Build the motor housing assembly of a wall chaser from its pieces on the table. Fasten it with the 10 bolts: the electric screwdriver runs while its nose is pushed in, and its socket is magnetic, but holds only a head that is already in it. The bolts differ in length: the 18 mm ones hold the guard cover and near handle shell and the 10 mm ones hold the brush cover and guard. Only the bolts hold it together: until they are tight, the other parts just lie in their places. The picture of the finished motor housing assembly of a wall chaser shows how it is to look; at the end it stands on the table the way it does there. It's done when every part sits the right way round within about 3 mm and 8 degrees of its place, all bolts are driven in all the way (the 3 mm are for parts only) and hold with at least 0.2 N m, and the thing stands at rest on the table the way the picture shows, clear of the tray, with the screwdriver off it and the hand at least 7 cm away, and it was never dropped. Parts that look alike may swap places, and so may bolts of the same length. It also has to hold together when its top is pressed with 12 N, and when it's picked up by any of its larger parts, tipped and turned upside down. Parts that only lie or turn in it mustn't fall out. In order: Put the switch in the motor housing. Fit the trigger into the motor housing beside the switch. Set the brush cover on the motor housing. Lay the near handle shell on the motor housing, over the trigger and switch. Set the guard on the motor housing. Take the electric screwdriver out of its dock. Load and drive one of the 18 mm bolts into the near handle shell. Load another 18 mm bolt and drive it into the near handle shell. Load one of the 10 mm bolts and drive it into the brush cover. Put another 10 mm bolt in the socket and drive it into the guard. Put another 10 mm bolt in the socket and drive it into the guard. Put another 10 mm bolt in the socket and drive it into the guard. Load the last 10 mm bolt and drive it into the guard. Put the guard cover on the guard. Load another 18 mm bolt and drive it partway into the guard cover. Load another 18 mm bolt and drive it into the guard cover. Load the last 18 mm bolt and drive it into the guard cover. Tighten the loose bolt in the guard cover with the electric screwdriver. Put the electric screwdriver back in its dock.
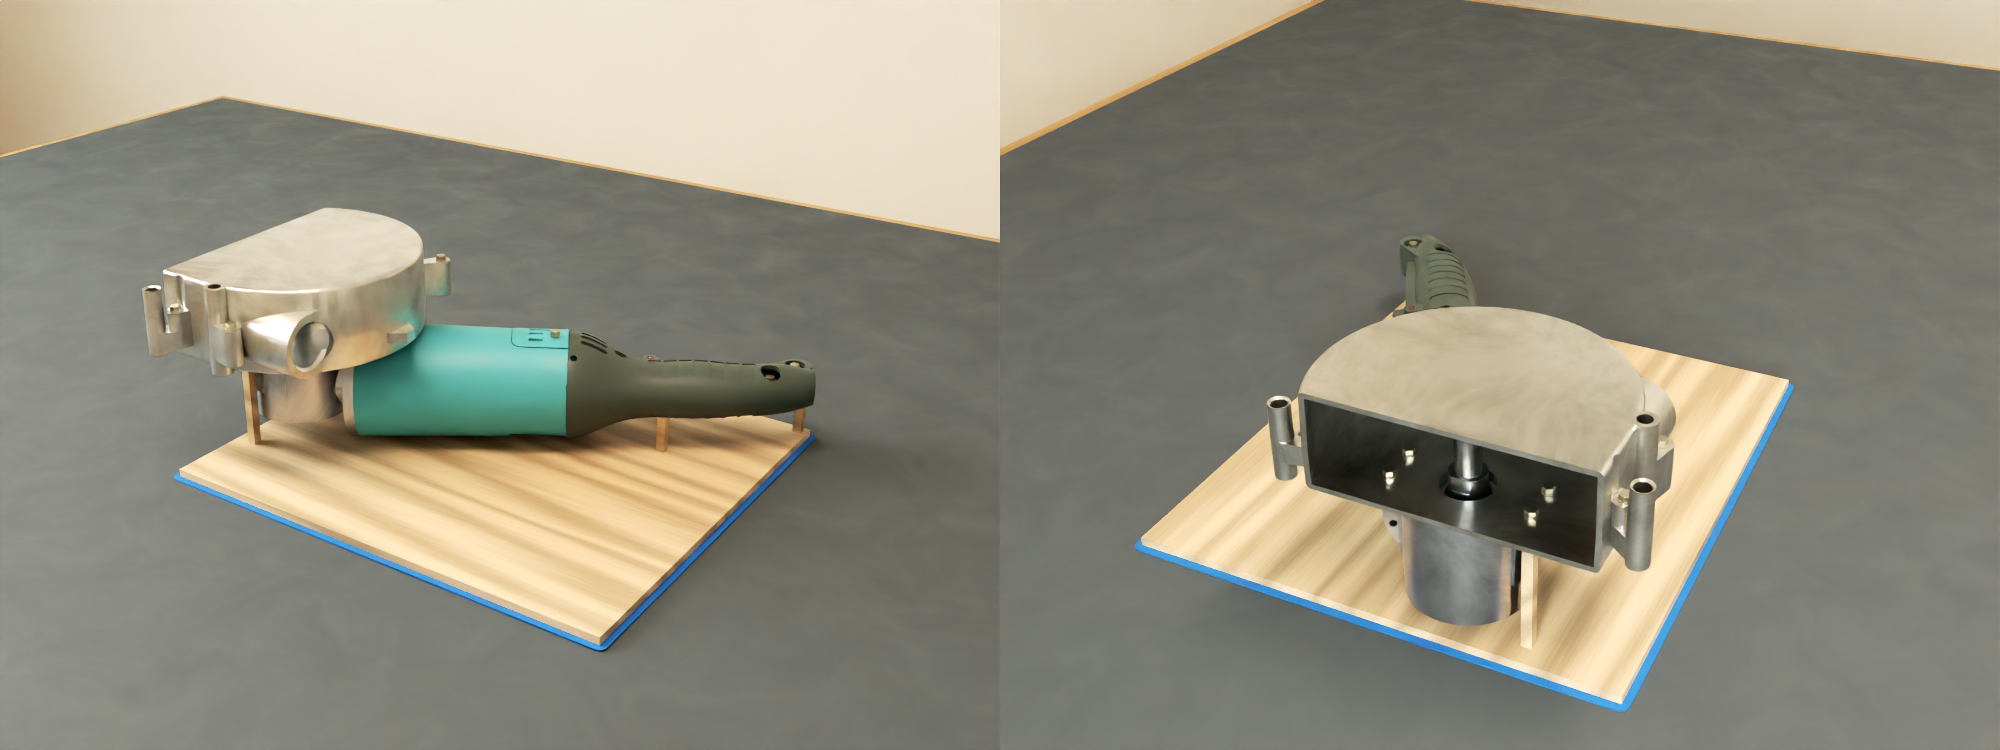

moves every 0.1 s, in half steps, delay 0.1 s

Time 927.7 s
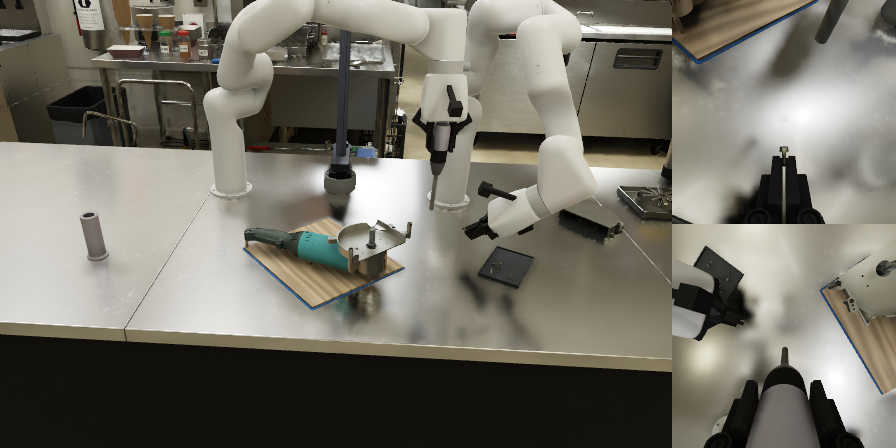C529 R563600527502598481400500493038e462542576 L589651516434570528520481596002e598531568

L536506479483504466500
L535506481483504466500
L537506482483504466500
L535508481483506466500
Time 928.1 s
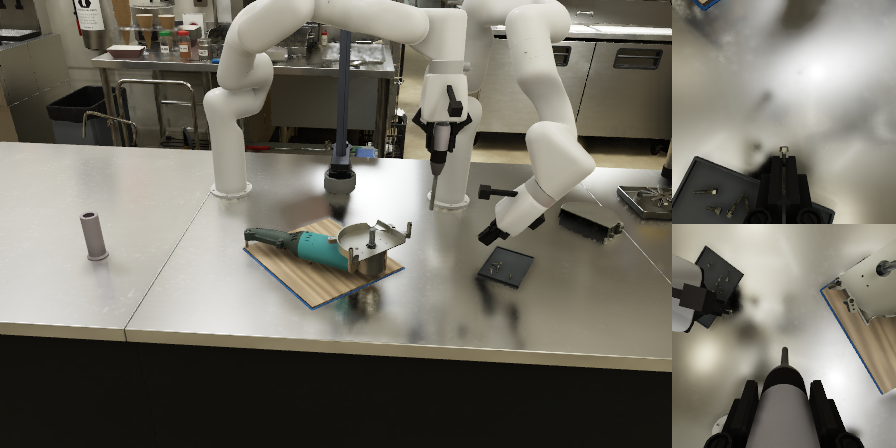C529 R563600527502598481400500493038e462542576 L597653512453586520519488597002e595528574

L536506479483506466500
L536506479484506464500
L536506479484504464500
L535508481485504466500
